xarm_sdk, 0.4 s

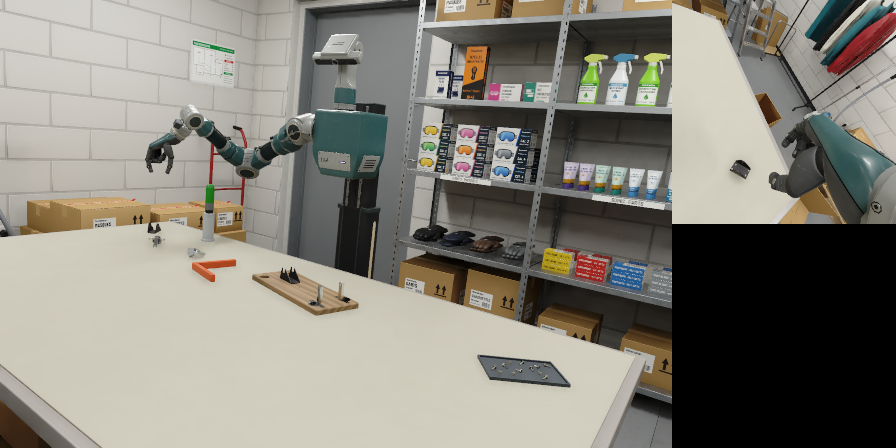R 384 -557 230, 0 -1 -100, 60 -80 0, 27, tips 15 18 124, 15 76 126, 6 44 74, -10 40 66, -21 39 59. Base. Camera 1476 1063 420, -79 -59 -18, -61 79 9
arm.set_servo_cartesian([384.2, -557.3, 229.8, 179.7, 0.3, 37.0])
arm.set_gripper_position(241)
arm.move_thumb(14.7, 17.7, 124.3)
arm.move_index(15.1, 76.3, 125.5)
arm.move_middle(6.3, 43.5, 74.4)
arm.move_ring(-9.7, 39.9, 65.7)
arm.move_little(-21.2, 39.2, 59.4)
base.move(0.0, 0.0, 0.0)

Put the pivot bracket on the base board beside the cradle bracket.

arm.set_servo_cartesian([384.2, -556.5, 230.2, 179.7, 0.3, 37.0])
arm.set_gripper_position(243)
arm.move_thumb(14.8, 17.4, 124.3)
arm.move_index(15.1, 75.8, 125.5)
arm.move_middle(6.3, 43.5, 74.5)
arm.move_ring(-9.8, 39.9, 65.8)
arm.move_little(-21.1, 39.1, 58.9)
base.move(0.0, -8.8, 0.0)
